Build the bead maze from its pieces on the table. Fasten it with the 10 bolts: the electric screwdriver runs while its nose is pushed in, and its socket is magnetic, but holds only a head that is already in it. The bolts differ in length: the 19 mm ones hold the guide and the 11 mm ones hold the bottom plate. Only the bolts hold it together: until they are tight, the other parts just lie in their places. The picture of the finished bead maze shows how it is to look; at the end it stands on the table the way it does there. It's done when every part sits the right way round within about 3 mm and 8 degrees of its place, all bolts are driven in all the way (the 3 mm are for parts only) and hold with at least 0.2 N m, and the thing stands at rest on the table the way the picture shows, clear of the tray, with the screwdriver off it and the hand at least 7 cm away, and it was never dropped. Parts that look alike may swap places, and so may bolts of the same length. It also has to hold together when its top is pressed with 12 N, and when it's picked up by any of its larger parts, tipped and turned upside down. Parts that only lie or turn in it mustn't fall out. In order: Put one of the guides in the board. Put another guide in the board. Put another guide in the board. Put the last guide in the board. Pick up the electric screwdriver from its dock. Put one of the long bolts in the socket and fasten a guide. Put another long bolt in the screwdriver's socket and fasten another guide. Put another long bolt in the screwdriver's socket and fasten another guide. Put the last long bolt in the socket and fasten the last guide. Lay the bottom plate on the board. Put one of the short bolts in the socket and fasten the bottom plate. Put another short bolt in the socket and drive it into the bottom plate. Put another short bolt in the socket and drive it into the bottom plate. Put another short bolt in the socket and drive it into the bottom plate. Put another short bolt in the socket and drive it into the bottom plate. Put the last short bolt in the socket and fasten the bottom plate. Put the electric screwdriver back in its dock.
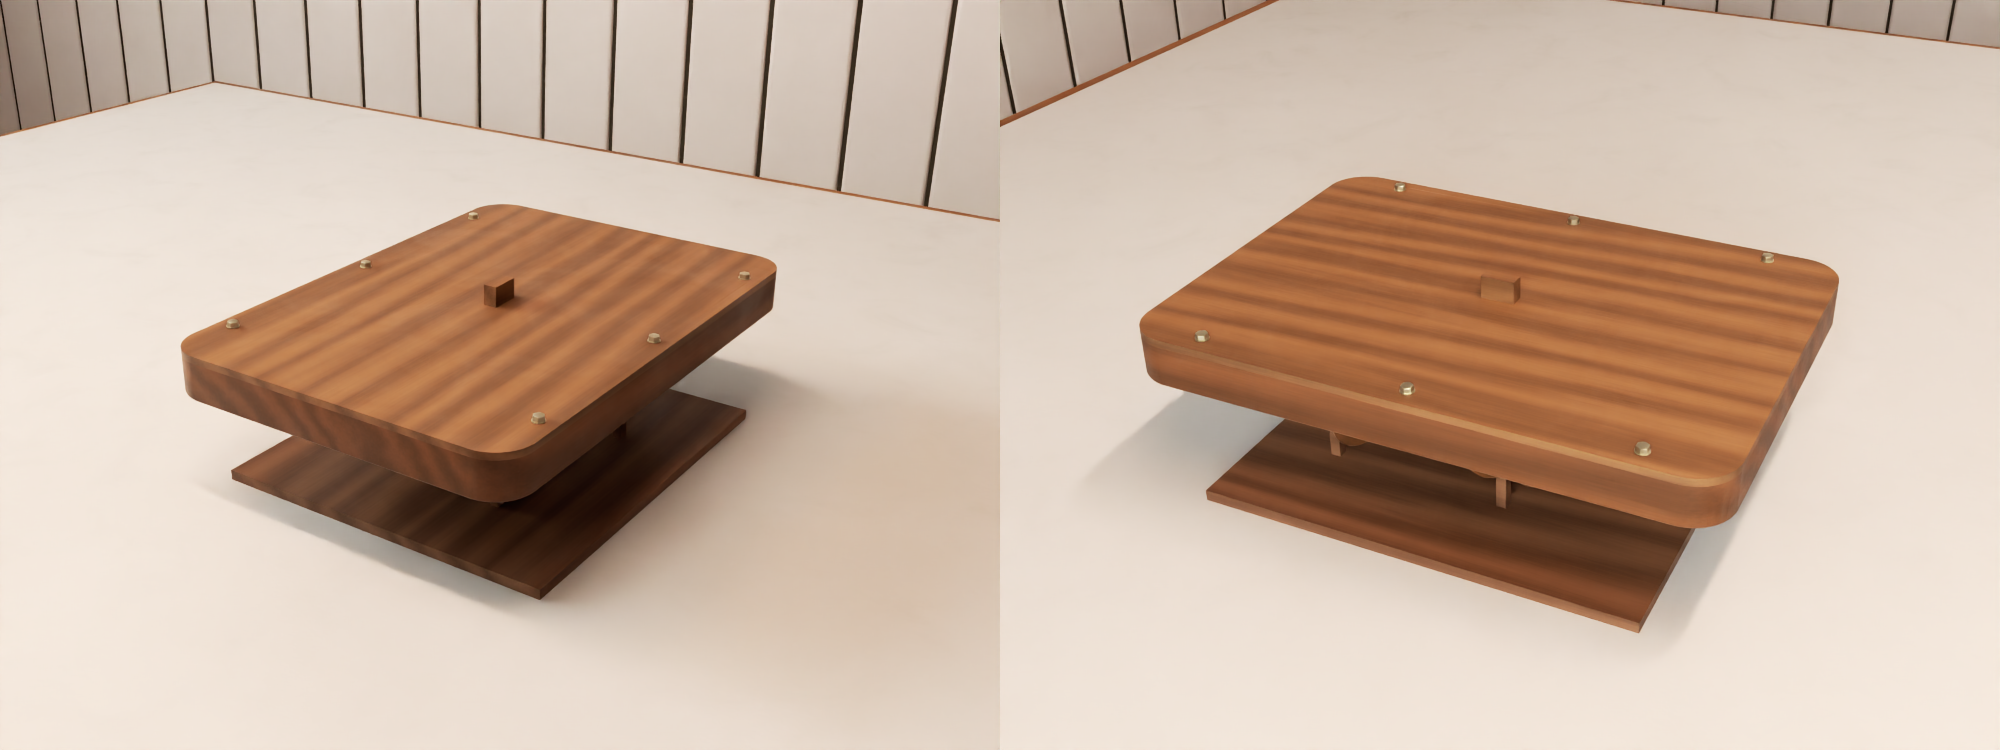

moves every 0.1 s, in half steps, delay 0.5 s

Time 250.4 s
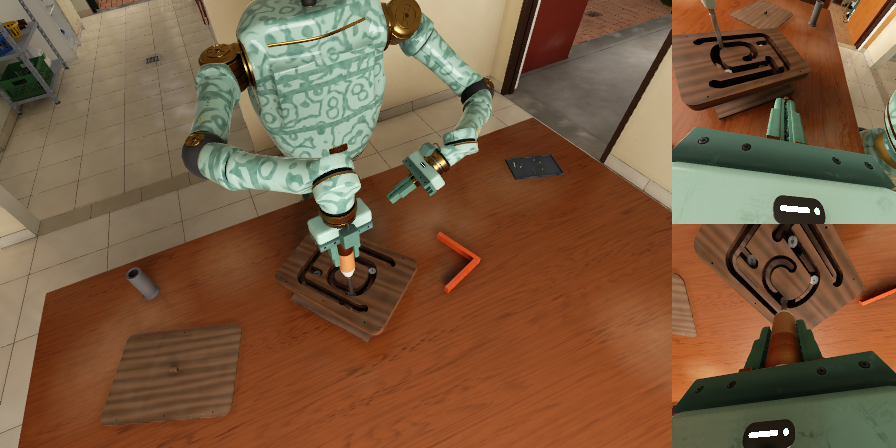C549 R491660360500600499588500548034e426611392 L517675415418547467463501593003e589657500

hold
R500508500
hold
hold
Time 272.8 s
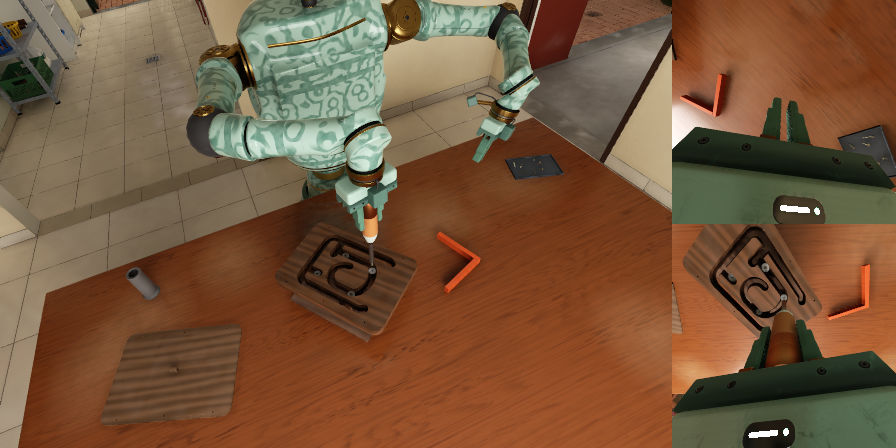C549 R504651375500600499583500556034e433598393 L586684456473596491570526567010e607618533

L576538551502554482500
L561534540501550484500
L548532528501536488500
L536534521
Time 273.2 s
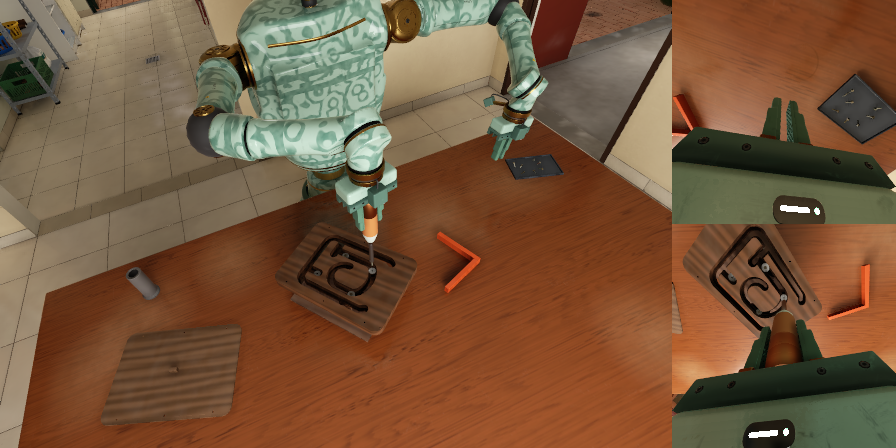C549 R504651375500600499583500556034e433598393 L605693468487599496593513534010e606611538

L525536514
L511536507500500498500
L502526502
hold
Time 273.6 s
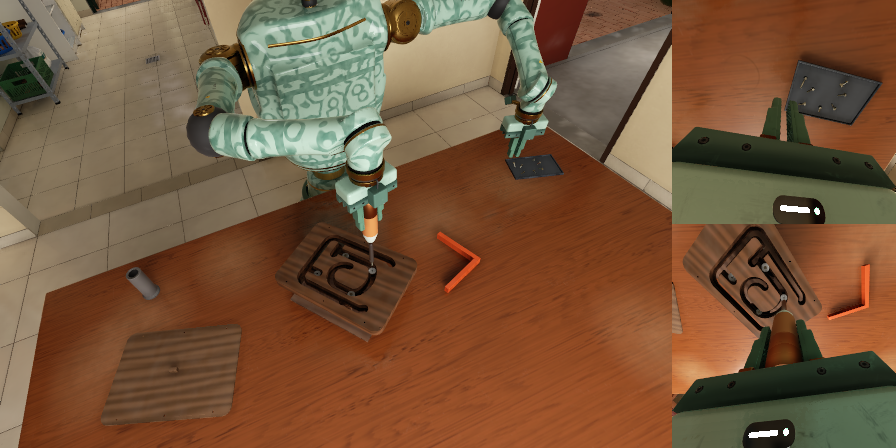C549 R504651375500600499583500556034e433598393 L620701477498600500600502497010e606609539

hold
hold
hold
hold
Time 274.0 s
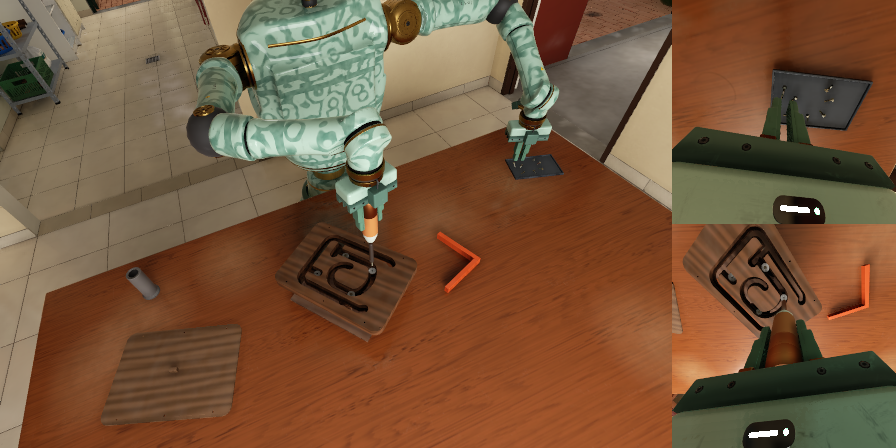C549 R504651375500600499583500556034e433598393 L624708480500600500600500493010e606614538

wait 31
R500504500
R500512500
R500514500
R500512500e500516500
R498508500
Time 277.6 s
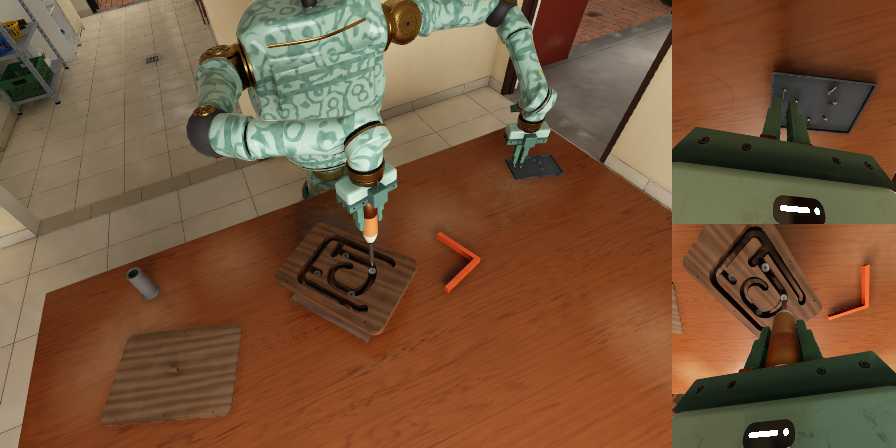C549 R504651375500600499583500556034e433598393 L624709480501600500600499493010e606614538

R498504502
R498504502
R500504500
R500502500
